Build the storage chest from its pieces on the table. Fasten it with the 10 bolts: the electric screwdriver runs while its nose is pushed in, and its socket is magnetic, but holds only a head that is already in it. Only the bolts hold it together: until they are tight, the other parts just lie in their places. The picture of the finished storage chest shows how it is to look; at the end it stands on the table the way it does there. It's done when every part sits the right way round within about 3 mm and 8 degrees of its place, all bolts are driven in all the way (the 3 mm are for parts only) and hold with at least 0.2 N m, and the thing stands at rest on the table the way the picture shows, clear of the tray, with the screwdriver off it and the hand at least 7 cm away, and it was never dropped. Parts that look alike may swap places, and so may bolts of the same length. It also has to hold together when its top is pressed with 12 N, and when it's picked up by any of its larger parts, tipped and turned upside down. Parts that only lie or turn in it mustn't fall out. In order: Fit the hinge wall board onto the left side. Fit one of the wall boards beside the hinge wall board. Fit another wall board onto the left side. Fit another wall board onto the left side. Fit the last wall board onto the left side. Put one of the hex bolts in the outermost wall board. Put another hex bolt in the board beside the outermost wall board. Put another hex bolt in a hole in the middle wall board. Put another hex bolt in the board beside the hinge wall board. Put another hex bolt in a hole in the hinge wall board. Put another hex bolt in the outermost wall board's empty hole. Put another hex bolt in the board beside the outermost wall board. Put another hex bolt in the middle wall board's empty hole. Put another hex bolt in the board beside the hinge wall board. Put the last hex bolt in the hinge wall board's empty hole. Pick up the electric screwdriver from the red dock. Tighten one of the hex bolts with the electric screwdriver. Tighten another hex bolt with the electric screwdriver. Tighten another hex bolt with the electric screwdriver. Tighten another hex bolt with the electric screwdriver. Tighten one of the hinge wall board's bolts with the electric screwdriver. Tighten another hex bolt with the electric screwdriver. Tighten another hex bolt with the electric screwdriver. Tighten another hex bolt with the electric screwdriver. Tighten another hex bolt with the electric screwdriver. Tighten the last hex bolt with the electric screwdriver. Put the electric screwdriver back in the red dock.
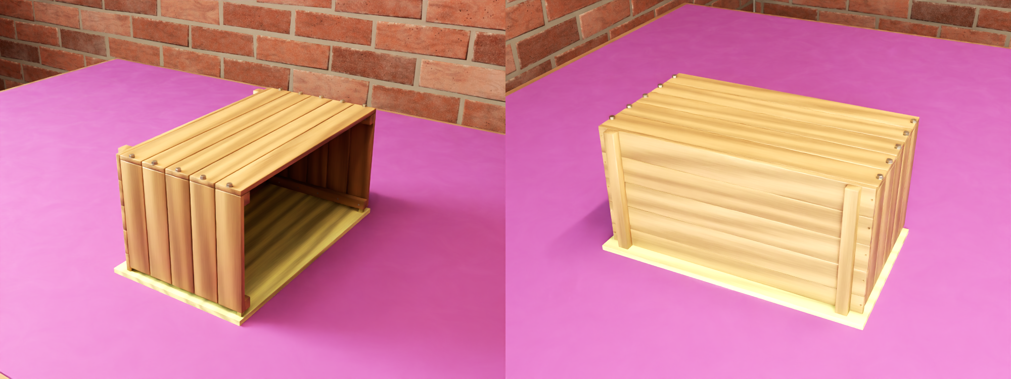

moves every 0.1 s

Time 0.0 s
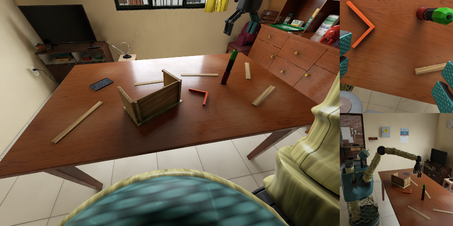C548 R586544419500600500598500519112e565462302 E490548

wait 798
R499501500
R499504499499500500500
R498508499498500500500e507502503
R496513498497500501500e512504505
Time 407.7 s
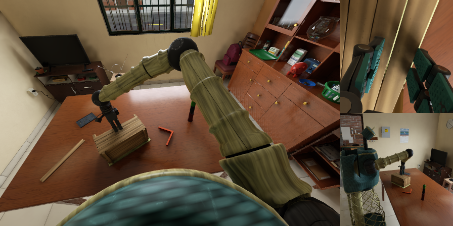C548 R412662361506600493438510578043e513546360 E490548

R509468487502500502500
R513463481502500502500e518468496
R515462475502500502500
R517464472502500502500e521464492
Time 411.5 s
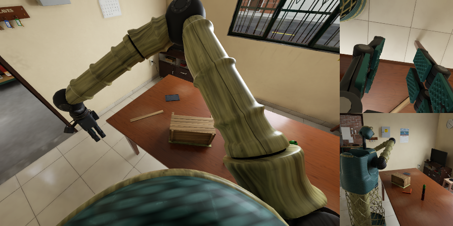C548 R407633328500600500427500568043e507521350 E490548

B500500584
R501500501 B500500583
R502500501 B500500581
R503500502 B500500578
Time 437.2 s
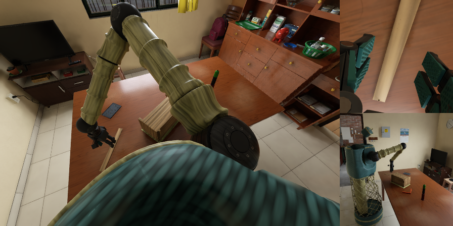C555 R400684318500600500401500514055e462541376 E450554

R499513499
R499519499e492515499
R499524499
R499525499
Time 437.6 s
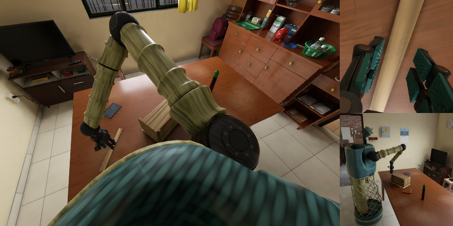C555 R400692318500600500401500514043e459547376 E450554

R499523499e492518498
R500518499501500500500
R502515500
R501510500
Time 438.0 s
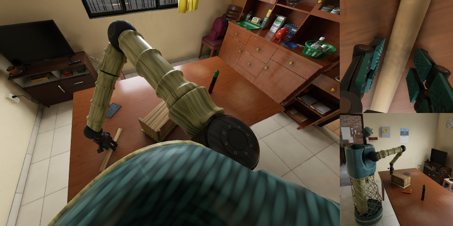C555 R400700318500600500401500514043e456552374 E450554

R501507499
R500504499
R500502499
hold
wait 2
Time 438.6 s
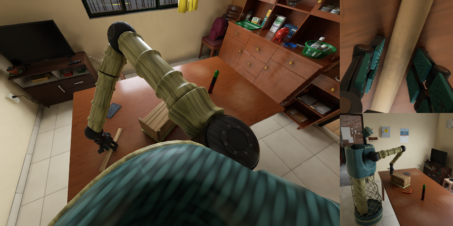C555 R400701317500600500401500514043e455553374 E450554

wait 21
R500500499500500500485
hold
hold
hold
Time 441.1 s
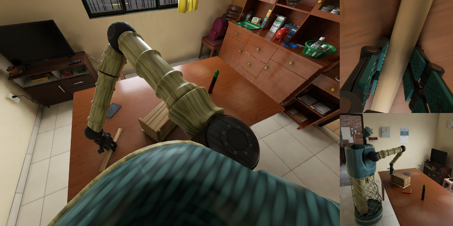C555 R400701317500600500401500514031e455553374 E450554

hold
R500500500500500500496
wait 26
Re502503502
R500497500
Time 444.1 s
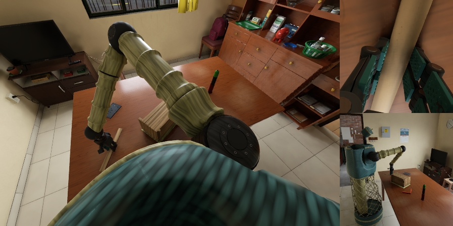C555 R400701317500600500401500514031e455553375 E450554

R501493501500501500500
R503484502500502500500
R506475504500502500500e514481506
R510465508500503500500
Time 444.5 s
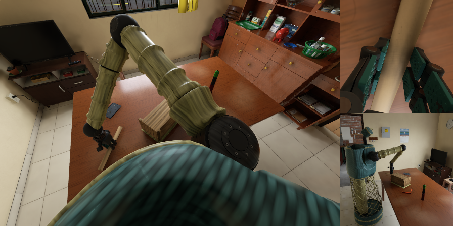C555 R402693319500600500401500516031e459548376 E450554

R515458513500505500500e530468511
R517453516500505499500
R518452518500505499500e540465512
R520452519500506499500
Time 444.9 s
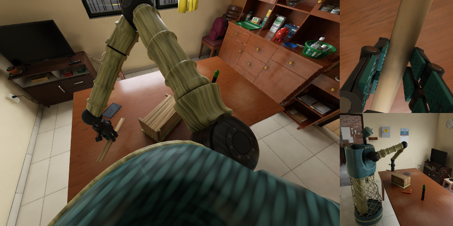C555 R410673326500600500403500524031e473534381 E450554

R522455519500507499500e547470510
R524457520500506499500
R526460521500506499500
R528462524500506499500e553478509
